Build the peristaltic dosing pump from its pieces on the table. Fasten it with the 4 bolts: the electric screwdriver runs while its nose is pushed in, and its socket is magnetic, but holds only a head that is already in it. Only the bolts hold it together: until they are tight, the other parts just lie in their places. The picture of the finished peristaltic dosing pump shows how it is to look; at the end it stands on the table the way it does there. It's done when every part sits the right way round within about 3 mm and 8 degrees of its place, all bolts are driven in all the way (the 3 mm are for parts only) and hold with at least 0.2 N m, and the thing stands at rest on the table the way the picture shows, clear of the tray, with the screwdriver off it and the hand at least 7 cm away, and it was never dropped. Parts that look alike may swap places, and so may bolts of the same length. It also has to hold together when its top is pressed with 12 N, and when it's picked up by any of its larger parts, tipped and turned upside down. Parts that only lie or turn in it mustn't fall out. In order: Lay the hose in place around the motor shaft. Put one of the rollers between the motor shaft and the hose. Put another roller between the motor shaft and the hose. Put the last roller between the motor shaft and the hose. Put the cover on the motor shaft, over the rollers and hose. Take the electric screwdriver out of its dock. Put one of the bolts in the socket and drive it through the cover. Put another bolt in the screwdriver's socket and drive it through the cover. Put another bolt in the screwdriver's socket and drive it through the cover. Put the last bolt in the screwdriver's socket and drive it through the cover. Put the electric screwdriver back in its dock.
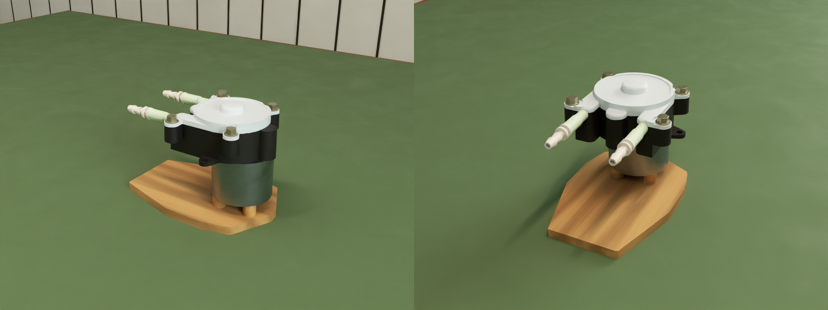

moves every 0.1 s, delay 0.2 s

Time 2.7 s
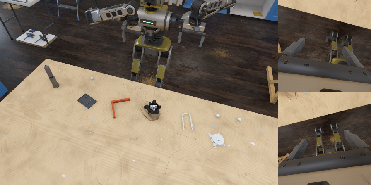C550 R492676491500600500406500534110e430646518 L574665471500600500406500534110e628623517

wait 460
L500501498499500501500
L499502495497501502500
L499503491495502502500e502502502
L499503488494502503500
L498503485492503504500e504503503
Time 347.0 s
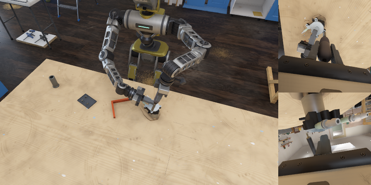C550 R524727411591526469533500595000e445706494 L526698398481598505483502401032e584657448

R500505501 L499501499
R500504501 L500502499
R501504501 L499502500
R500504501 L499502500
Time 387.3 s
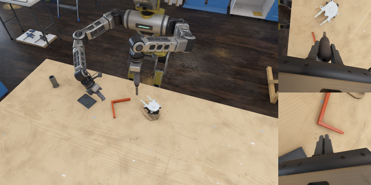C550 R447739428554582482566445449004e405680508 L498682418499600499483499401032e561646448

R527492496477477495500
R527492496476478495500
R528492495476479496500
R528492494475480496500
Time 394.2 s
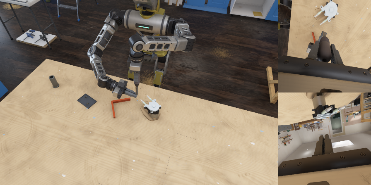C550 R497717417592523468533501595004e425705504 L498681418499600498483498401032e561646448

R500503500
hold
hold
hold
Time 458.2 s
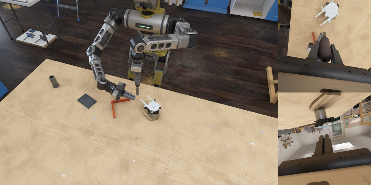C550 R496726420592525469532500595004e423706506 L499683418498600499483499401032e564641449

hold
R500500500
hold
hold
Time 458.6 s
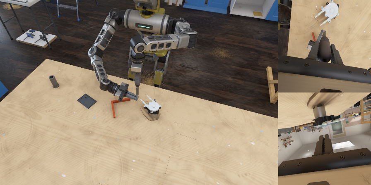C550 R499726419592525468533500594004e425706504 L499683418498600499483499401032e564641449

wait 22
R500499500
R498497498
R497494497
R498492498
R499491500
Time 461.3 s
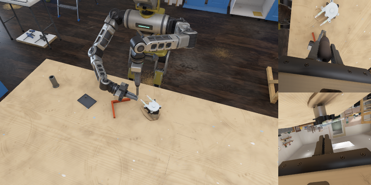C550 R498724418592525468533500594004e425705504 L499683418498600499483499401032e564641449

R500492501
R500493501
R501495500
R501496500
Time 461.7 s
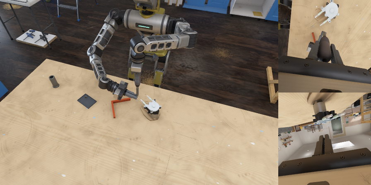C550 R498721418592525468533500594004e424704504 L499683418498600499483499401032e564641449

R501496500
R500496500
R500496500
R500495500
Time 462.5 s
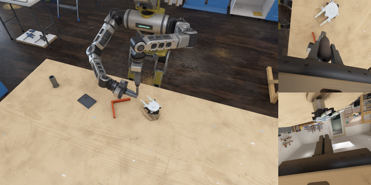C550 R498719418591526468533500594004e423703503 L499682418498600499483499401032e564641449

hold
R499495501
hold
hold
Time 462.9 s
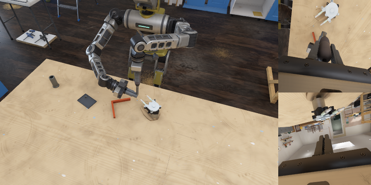C550 R498717418591526468533500594004e423702503 L499682418498600499484499401032e563641450

R501500501 L500503500
R501502500
R500503500
R500503500
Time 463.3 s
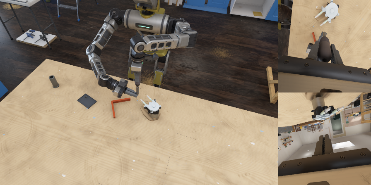C550 R498717418591525468533500594004e423702503 L499682418499600500484499401032e563641449

hold
hold
hold
hold
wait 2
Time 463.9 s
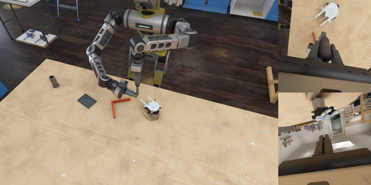C550 R498718418592525468533500594004e423703503 L499683418499600499483499401032e563641449

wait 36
R500501500500500500515
R500501500500500500512
hold
hold
L500498500
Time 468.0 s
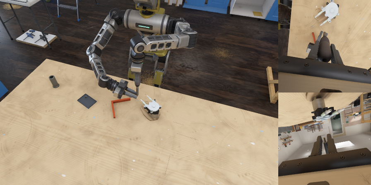C550 R498718418592525468533500594016e423703504 L499683418498600499483499401032e564641449

L499494501
L502491501
L508490500499500501500
R500501500 L519495499498500502500
R500503500 L532505498497500503500
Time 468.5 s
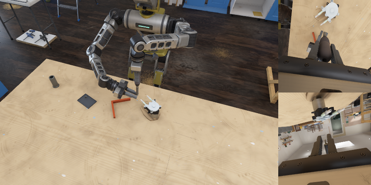C550 R498718418592525468533500594016e423703504 L499681418498600499483499401032e565640450

R502506499 L541513497497500504500
R506509497 L543516496497500505500
R515509494 L543515496497500505500
R529506490 L543515497497500504500
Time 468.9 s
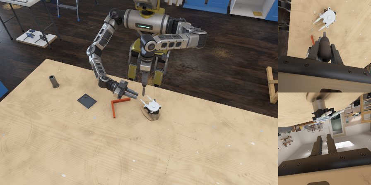C550 R498720418592525468533500594016e424704504 L511683417494600495484494402032e578642450

R539503486500500501500 L543516498496500504500
R543501484 L540517498496500504500e541512518
R538502485500501501494 L530517499498500503500
R529506489 L515515499499500501500
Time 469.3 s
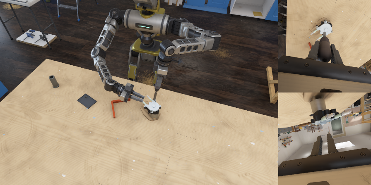C550 R509723414592525469532500595016e433704498 L529690416487599490484488402032e599649455

R517508493500500501491 L504511499
R507507496 L500505499
R502505499500500500500
hold
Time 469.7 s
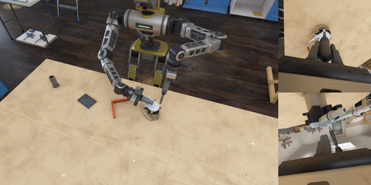C550 R522725409591526468533500595000e446703493 L538697415485598487484485402032e607653459

hold
hold
hold
hold
hold
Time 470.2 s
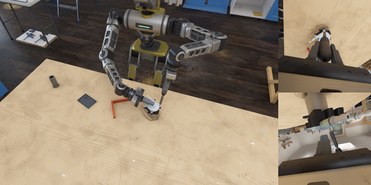C550 R523726409591526468533500595000e446703493 L538697415485598487485485402032e607653459

hold
hold
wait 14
R500502500 L501500500
R500505500 L501502500
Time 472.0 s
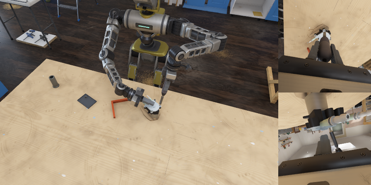C550 R523726409591526468533500594000e446703493 L538697415485598487485485402032e607653459

R500506500 L501503499
R501505499 L500503499
R501505499 L500502500
R501505499 L500502500
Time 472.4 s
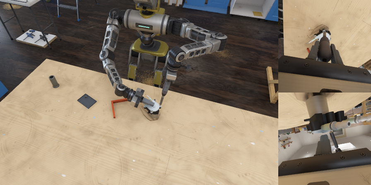C550 R523728408591526468533500595000e447703493 L538698415485598487485485402032e608653459

R500504500 L500501500
R500503500 L501501500
R500505500 L501501501
R500506500
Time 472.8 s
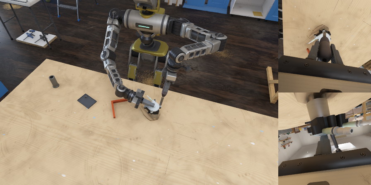C550 R523729408591526468533500595000e449704493 L538699415485598487485485402032e608654459

R499507500 L500500500501500499500
R499508500 L499500498502500498500
L497501496503500497500
L495501494504500496500
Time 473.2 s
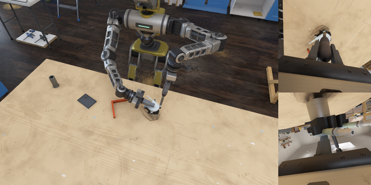C550 R523729408592525468533500595000e449704493 L538699415485598488484486402032e608654459

L493501493504500495500
L491501493504500494500
L491501492504500494500
L492500492504500495500
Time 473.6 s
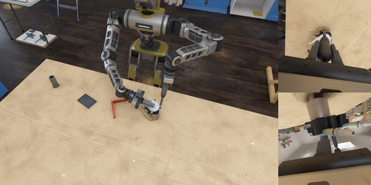C550 R523729408592524468533500595000e450704493 L535700413493600495484494402032e599652454

L495500494502500497500
L498500496500500499500
hold
hold
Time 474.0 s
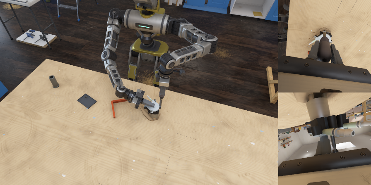C550 R523729408592524468533500595000e450704493 L533700411499600500483500401032e593651451

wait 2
L499500498
L499502499
L499504499
L499504499
L499506498
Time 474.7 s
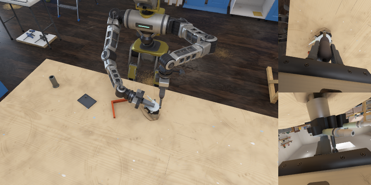C550 R523729408592524468533500594000e450704493 L533701411500600500483500401032e592652451

L499507498
L500507497
L500506498
hold
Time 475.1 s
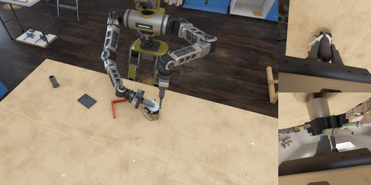C550 R523729408592524468533500594000e450704493 L533701411500600500484500401032e592652451

L500506499
hold
L500506498
L500506497
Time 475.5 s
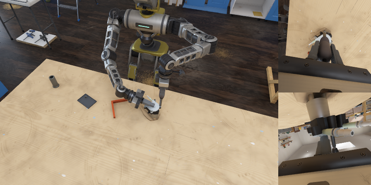C550 R523729408592524468533500594000e450704493 L533702411500600500483500401032e592652451

hold
hold
hold
hold
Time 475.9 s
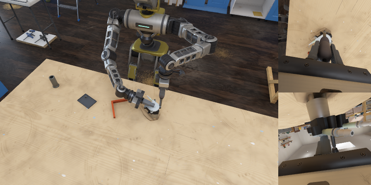C550 R523729408592524468533500594000e450704493 L533702411500600501483501401032e592652451

L500506498
hold
L500506498
L500506498
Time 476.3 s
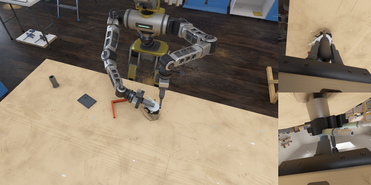C550 R523729408592524468533500595000e450704493 L533702411500600500483500401032e592652451

hold
L500506498
hold
hold
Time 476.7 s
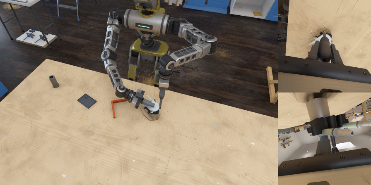C550 R523729408592524468533500595000e450704493 L533702411499600500483500401032e593652451

L500506498
hold
hold
L499506498
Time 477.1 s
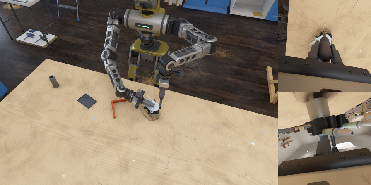C550 R523729408592524468533500595000e450704493 L533702411499600500483500401032e593652451

hold
hold
L500506498
hold
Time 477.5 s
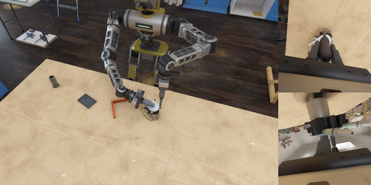C550 R523729408592524468533500595000e450704493 L533702411500600500483500401032e593652451

hold
hold
hold
hold
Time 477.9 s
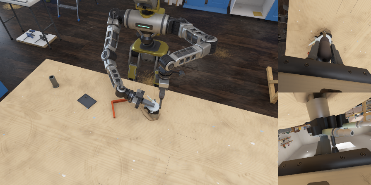C550 R523729408592524468533500595000e450704493 L533703411500600500483500401032e593652451

hold
hold
hold
hold
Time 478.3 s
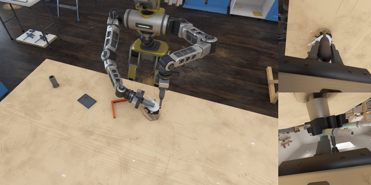C550 R523729408592524468533500595000e450704493 L533703411500600500484500401032e593653451

hold
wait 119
L500504498
L500502498
L500497498
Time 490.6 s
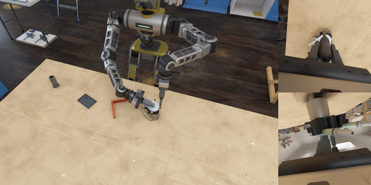C550 R523729408592524468533500594000e450704493 L533703411500600500483500401032e593653451

L500490498
R498508500 L500487498
L499487498
R498505500 L500490499
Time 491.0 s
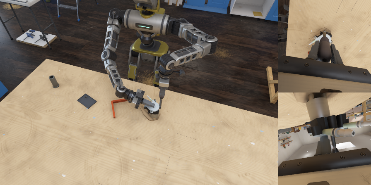C550 R523729408592524468533500595000e450704493 L533700411499600500483500401032e593652451

R499499500 L500486499
R495493502 L495483499501505500500
R489485505 L486484500501513500500
R477486509503501502500 L477487500500520500500
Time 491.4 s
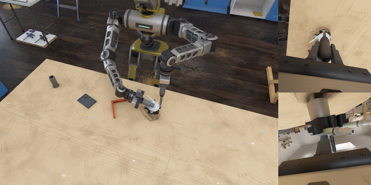C550 R523729408591526468533500595000e449704493 L533695410499600499483499402032e592650452

R466492512506501503514 L471489501499526500500
R458499515511503506507 L469491501499529500500e473493495
R454505517517505509505 L468492501500529500500
R452509518521507511500 L468493501500529500500
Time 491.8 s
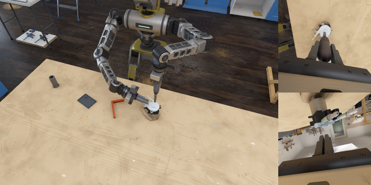C550 R509724413589533469536493593004e432701497 L521689410499600500447499415032e581647449

R451511518521508511504e464473510 L468494500500529500500
R451512518521509511500 L468494500500529500500
R451512519520509512504 L468492501500529501500
R452512518519510512500 L470492502499528501500
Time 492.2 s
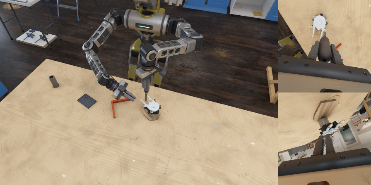C550 R491728420580553471547475585008e419693500 L509687410499600501420500440032e571646448

R453511517519512512500 L474493502499526500500
R453511517518513513500 L479494502500522500500
R451510516517513513505 L484495501500517500500
R450509516516514513500 L490496501500511500500
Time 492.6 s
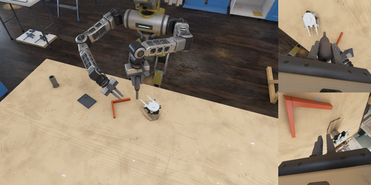C550 R470733427564573477565463566012e409684506 L497684411499600501403499477032e558645449

R450509517515515514503 L494497501500505500500
R450509518514515514500 L497498500500502500500
R449510518513515514503
R447511518512516515500e492485508 L500499500
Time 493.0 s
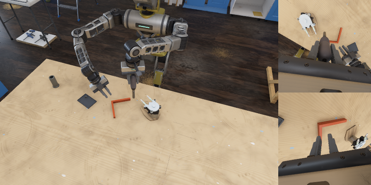C550 R449737435544588484584466542020e403676510 L493682412499600501400499490032e552644450

R447511519511517515503 Le502498500
R448509519510517516500e494490508
R448509519509518516500
R455513517508516514500
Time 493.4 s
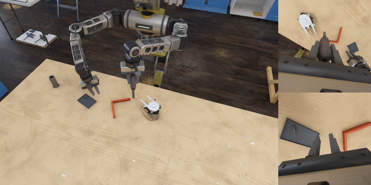C550 R426741442521597493597480514026e399670514 L493682411499600501400499491032e552645450

R464513512505512511504
R479515508503507508500
R491515504
R498510500
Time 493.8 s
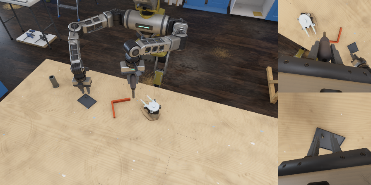C550 R409747449502600500600498492030e398669517 L493682412499600501400499491032e552644450

R500504500
hold
R501500500
hold
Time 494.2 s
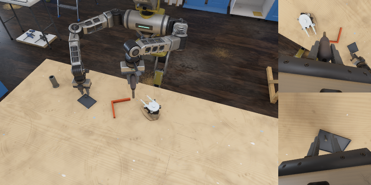C550 R408750449500600501600500492030e398670516 L493682411499600501400499491032e552644450

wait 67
R500500500500500500503
R500500498
R500501496500500500487
R499503492
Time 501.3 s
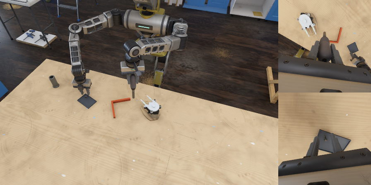C550 R408750449500600500600500492033e398670516 L493682411499600501400499491032e552645450

R498506490500500500490
R499506492
R500506496
R501505498
